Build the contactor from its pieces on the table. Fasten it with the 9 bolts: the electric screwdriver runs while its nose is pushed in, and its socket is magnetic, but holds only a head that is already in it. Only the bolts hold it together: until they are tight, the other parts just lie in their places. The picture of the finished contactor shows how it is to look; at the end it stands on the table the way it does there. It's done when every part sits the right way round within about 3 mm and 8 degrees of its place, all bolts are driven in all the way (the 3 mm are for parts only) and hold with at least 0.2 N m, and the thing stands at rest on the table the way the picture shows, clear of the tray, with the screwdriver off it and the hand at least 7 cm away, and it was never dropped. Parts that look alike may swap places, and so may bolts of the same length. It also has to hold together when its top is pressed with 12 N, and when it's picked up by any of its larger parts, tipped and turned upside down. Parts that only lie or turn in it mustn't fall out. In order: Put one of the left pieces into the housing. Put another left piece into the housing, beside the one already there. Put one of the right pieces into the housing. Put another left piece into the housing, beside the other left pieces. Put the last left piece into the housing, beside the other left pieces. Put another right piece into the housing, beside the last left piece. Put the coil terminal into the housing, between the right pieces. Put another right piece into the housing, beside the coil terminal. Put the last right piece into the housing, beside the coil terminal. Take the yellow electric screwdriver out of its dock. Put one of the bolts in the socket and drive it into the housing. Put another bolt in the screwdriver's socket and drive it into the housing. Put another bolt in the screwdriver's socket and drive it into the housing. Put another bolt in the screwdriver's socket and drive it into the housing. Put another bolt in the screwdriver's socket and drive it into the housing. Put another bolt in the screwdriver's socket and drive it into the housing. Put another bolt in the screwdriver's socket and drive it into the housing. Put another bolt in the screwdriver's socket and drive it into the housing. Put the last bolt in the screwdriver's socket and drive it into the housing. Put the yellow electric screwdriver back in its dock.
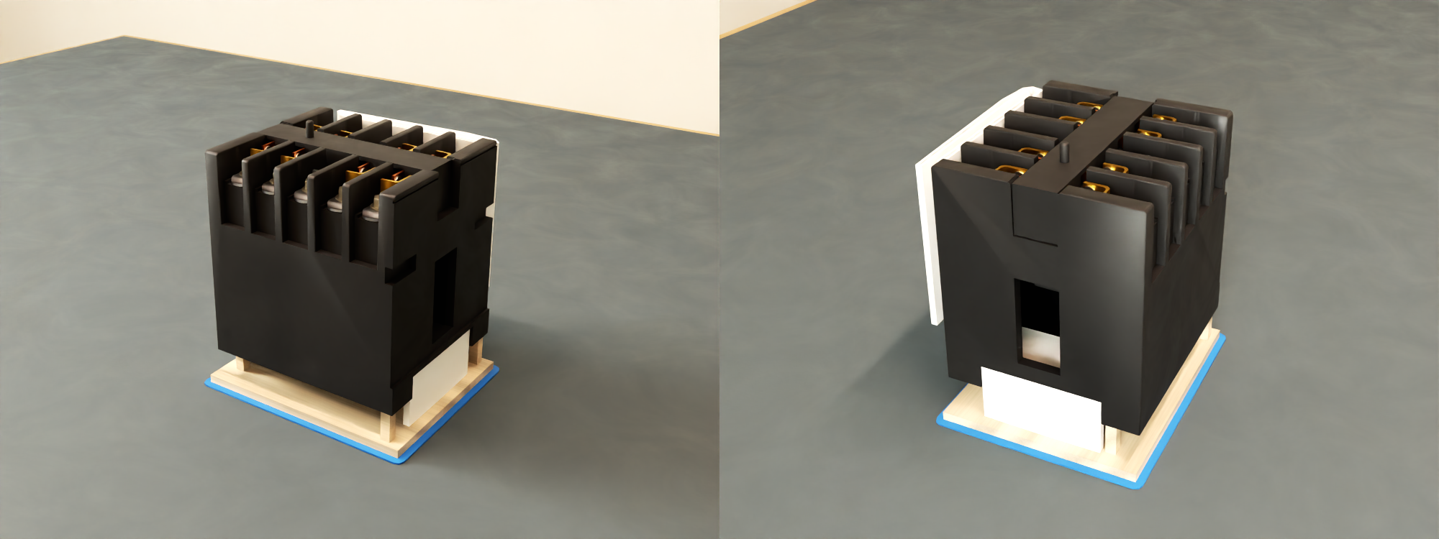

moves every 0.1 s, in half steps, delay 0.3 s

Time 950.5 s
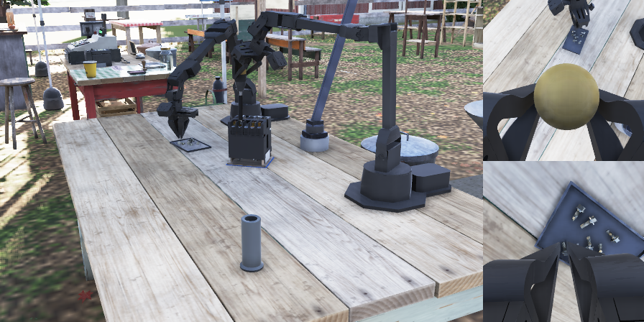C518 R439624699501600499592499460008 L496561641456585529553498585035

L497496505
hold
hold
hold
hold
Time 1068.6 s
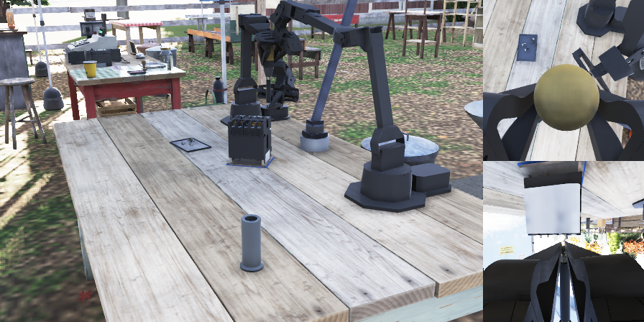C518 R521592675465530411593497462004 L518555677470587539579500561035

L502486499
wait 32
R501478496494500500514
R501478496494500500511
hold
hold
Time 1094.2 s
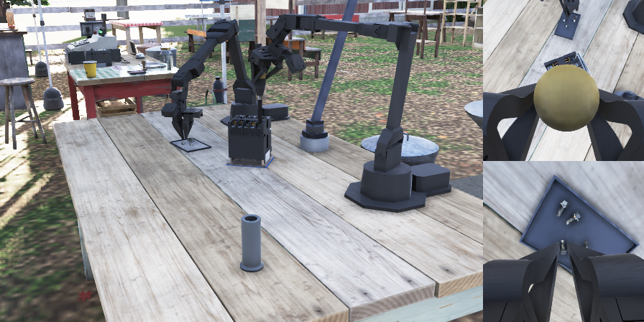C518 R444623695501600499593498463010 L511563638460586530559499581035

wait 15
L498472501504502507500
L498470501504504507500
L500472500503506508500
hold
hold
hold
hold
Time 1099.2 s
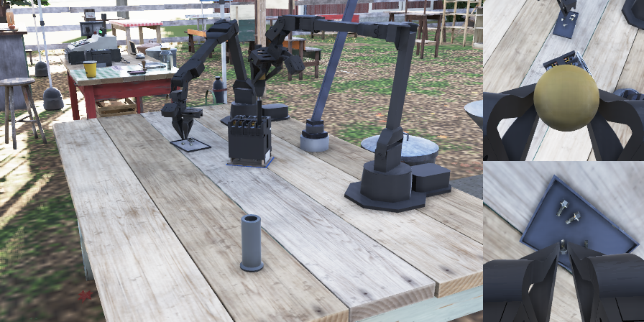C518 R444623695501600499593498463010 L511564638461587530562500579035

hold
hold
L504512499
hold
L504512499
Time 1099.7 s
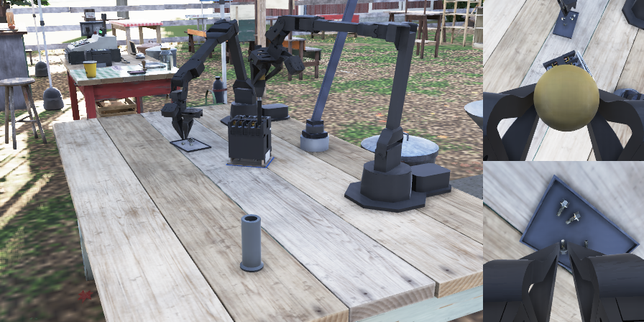C518 R444623695501600499593498463010 L511565638461587530562500579035

hold
L504512501
L503512501496500495500
hold
L504512499
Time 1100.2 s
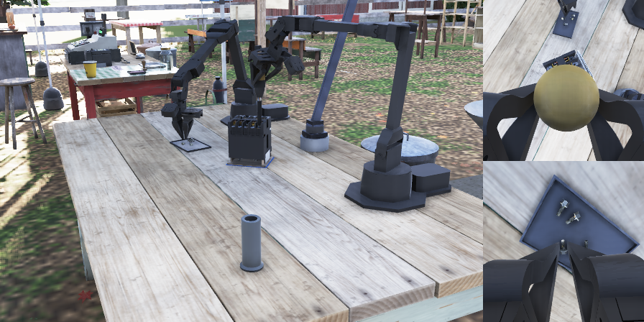C518 R444623695501600499593498463010 L511565638461587530562500579035

hold
hold
hold
L504510499
hold
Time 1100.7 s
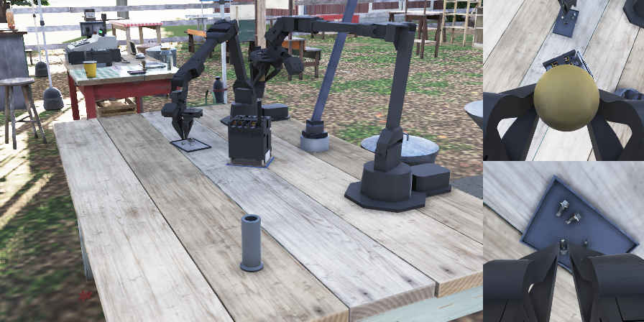C518 R444623695501600499593498463010 L510565638461587530562500579035

hold
L504510499
hold
L504510499
hold
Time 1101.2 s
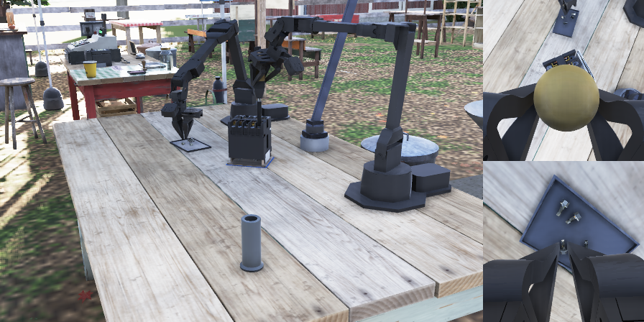C518 R444623695501600499593498463010 L510566638461587530562500579035

L504512499
hold
hold
hold
L504510499497502497500
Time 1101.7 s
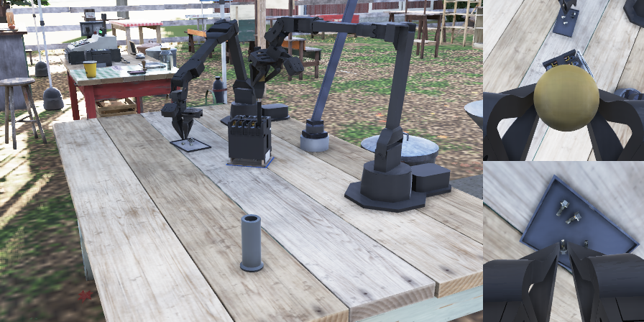C518 R444623695501600499593498463010 L510566638462587530562500579035

hold
hold
hold
hold
L504510499
hold
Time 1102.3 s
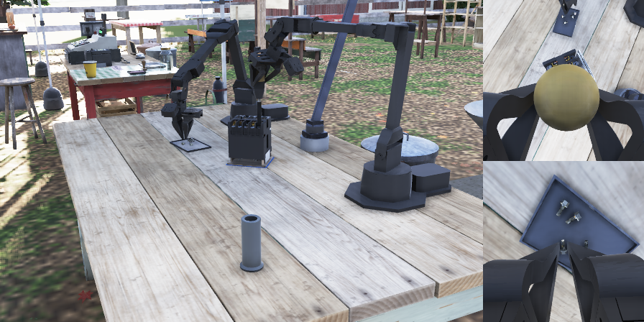C518 R444624695501600499593498463010 L510566638462587530562500579035

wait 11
L504508499
L503502501499502498500
L503494501500500500500
L501484504503500501500
L497474505503500503500
L497466505504500505500
L496460506
L496446506506500506500
L497432505506498506500
L499422503
L499428503
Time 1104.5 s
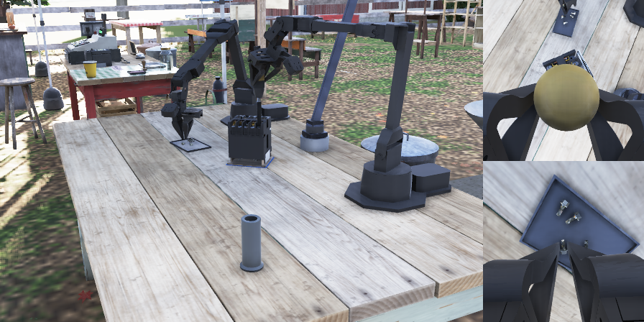C518 R444624695501600499593498463010 L510565638462588529562500579035

L497442503
hold
L497464505
hold
hold
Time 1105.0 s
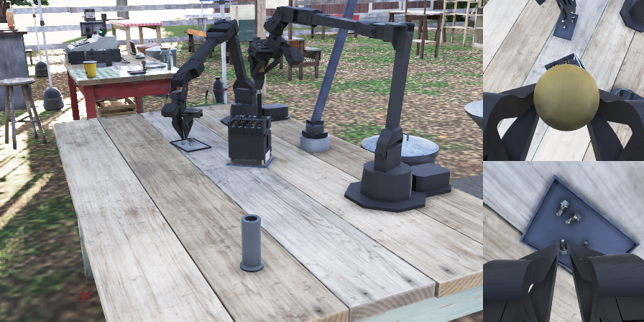C518 R444624695501600499593498463010 L510558638462588529561500579035

L497470505
hold
hold
hold
hold
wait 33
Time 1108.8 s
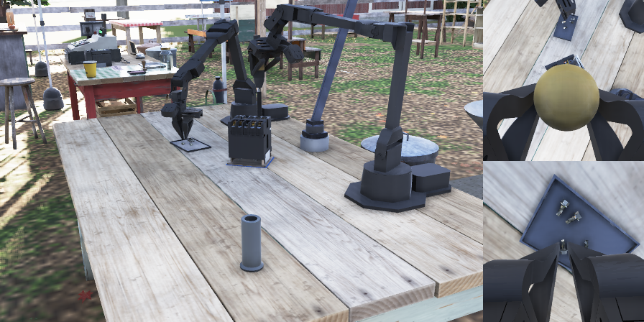C518 R444624695501600499593498463010 L510557638462588529561500579035

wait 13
R496494495
R499506498498500501500
R500518500
R501526502
R500524500
R500518500
R497510499
hold
R497502499498500501490
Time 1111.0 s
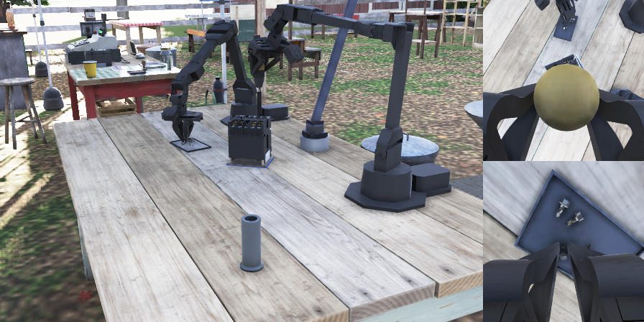C518 R444628695501600499593498463010 L510557638462588529561500579035

hold
hold
hold
hold
hold
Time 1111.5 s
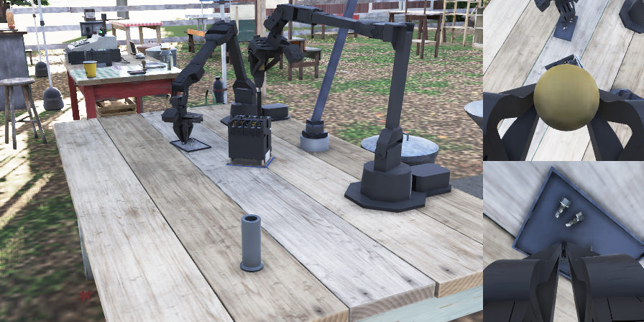C518 R444628695501600498593498462004 L510557638462588529561500579035

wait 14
R497490497499500503500
R493468492495500504500
R496448487494492506500
R504428486495480510500
R512416485495456516500
R526426489501428521500
R535442492508404525500
R542458499515390527500
R542466500520382529500
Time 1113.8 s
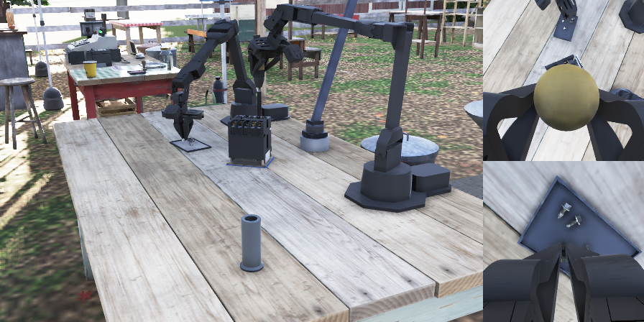C518 R445622696498600500597502475004 L510557638462588529561500579035

R540466499522380528500
R537466496524380528500
R533464493527380529500
R533462491529380528500
R533460487531380530500
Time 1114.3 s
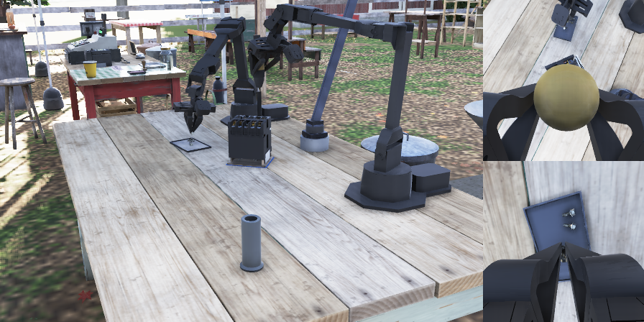C518 R453618696481598505585514550004 L510557638462588529561500579035

R535458484533382529500
R534456482534382531500
R535454480536384532500
R537454479539384533500
R539452478540386537500
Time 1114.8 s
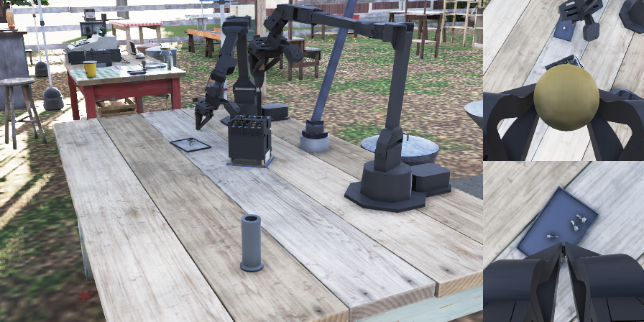C518 R460615695460592504518504598004 L510557638462588529561500579035

R541450478543388538500
R540448476543390540500
R544448475544390544500
R547448476543392547500
R552446474544394550500
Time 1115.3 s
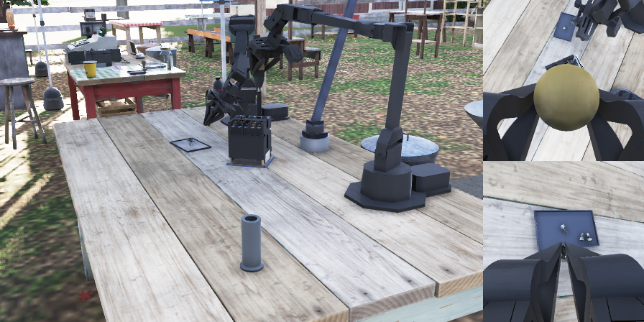C518 R467609692442581491445470578004 L510557638462588529561500579035

R558446472545396552500
R563446473546396556500
R567450473547400558500
R570454476546402562500
R575458477546404567500
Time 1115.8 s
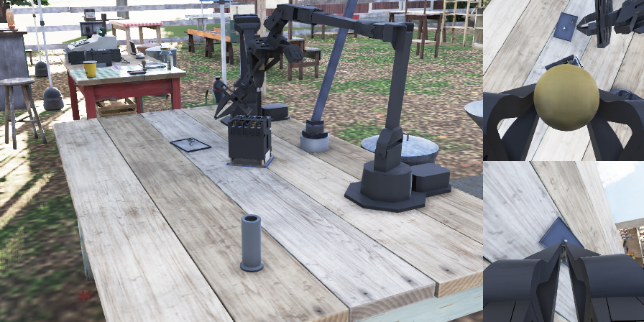C518 R477603687432568471428432509004 L510557638462588529561500579035

R578460480545406569500
R582462481543408572500
R587462481543410576500
R592464484539412580500 L498470511506500506500
R596466491538412582500 L498462524506502506500
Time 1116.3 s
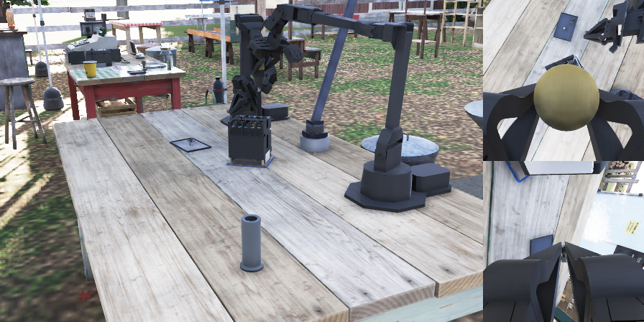C518 R491598683434553447479419445004 L510557638462588529561500579035

R600466496533414586500 L498452551509506508500
R606466500529416587500 L503438583509512508500
R602468497524422585500 L512430612511518507500
R591474495519432576500 L523426630511522507500
R564476483513448559500 L533428635513522508500
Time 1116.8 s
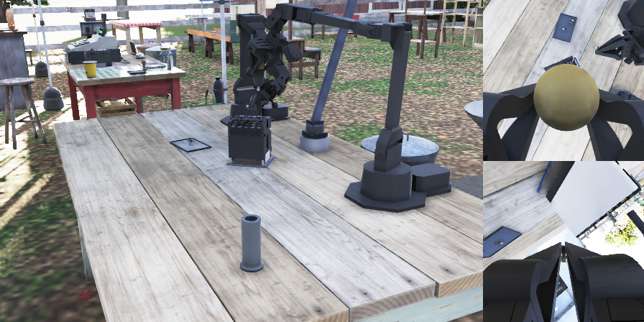C518 R508594681447539425557450435004 L510556642462587530562499579035

R530476464506468538500 L542430631513520508500
R506476456500484519500 L545436614513518506500
R493476454496494508500 L542442587511514507500
R492476463 L532452557
R496480476 L517458530508504506500
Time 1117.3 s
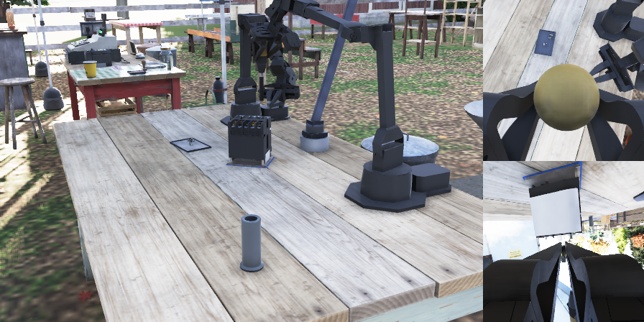C518 R522592679464530412591492460004 L514548666466586538572498570035

hold
hold
hold
hold
hold
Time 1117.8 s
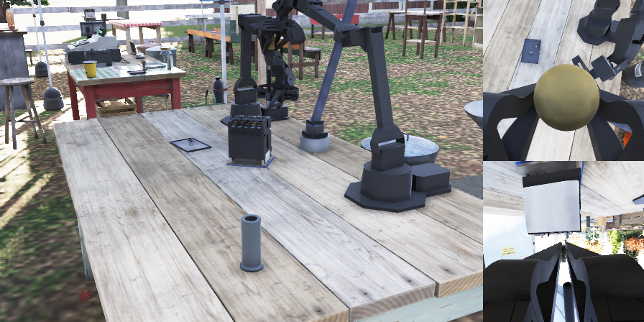C518 R520591675465530411592494462004 L519546675468585541576497565035

hold
hold
hold
hold
hold
hold
hold
hold
hold
hold
hold
hold
hold
hold
hold
hold
hold
hold
hold
hold
R501484491
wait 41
L502470499
L504480499506502504500
L504492499503504503500
L504504501499506504500
L502510499499508503500
L503508501499508504500
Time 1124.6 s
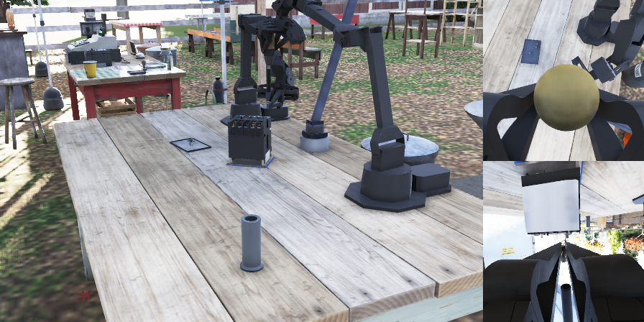C518 R521591675465529411592494462004 L519546676468585541576497565035

L501506502499508504500
L499504503
L499502503501504502500
L497500503
L497496503
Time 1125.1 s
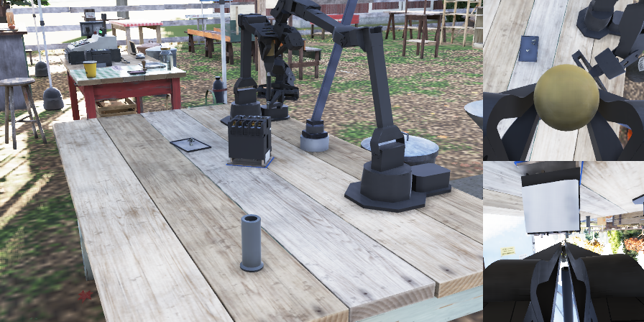C518 R521591675465529411592494462004 L519552676470587539579500562035

hold
L498490501503500503500
hold
hold
hold
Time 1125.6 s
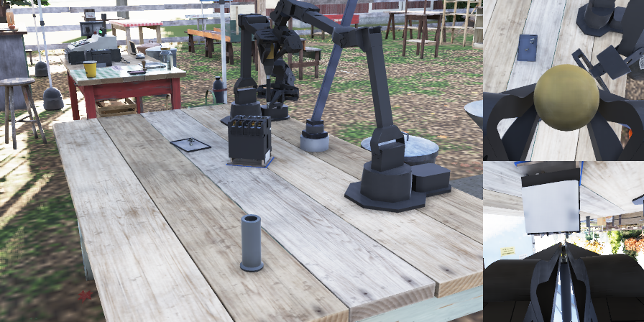C518 R521591675465530411592494462004 L518554677470587539579500561035

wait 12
R502482493495500497500
R502482493493502492500 L502486499503502503500
R503484495489504487500 L502484499503506503500
R503482495489504487500
L504484499
R503478495 L501488497503502501500
R503474495491500499500 L503492497
R500470494 L503498497500500500500
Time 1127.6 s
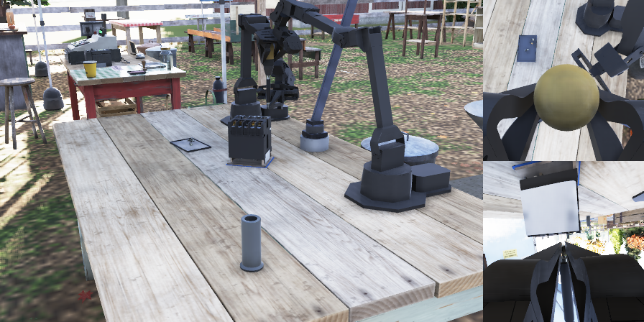C518 R521591675465530411591488460004 L519554677471587539580501559035

R499466492489500499500 L503506497499500498500
R499464492 L503506497
L503508497
R502468493 L501500497500500500500
R502472493491500499500 L501494497501500502500
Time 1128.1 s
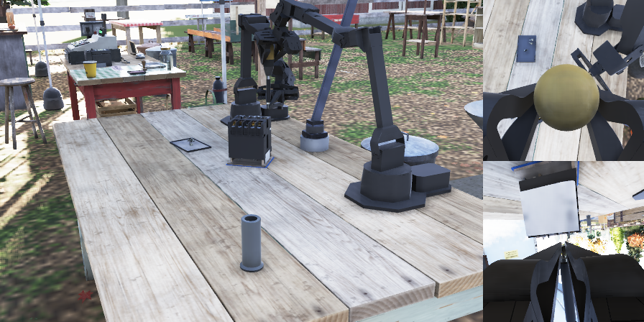C518 R521591675465530411591488460004 L519554677471587539581501559035

R502474493 L501492497
R503476495494500500500 L502490499503500503500
hold
hold
R504474492 L504486499
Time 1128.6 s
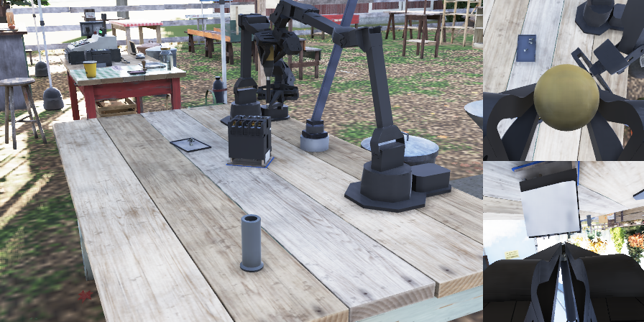C518 R520592675465530411591487460003 L518555677471588538580501559035

hold
hold
hold
hold
hold
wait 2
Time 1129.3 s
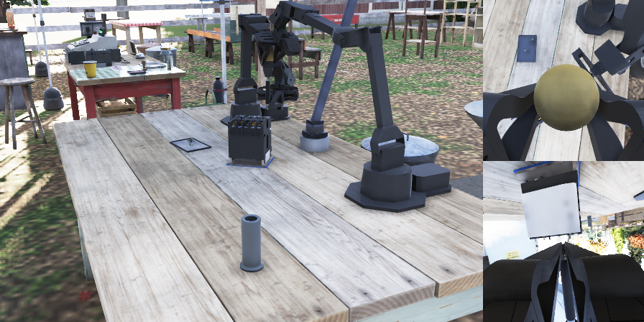C518 R520592675464531412590487459003 L518555677470587539580501559035

hold
hold
hold
hold
hold
hold
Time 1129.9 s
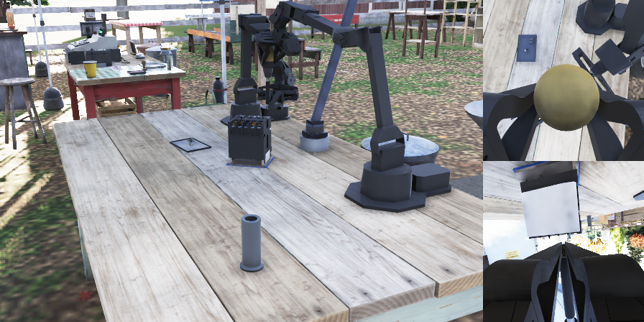C518 R520592675465530411591488460003 L518556677470588538580501559035

hold
hold
hold
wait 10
L504480501
R503478495 L503472501506500504500
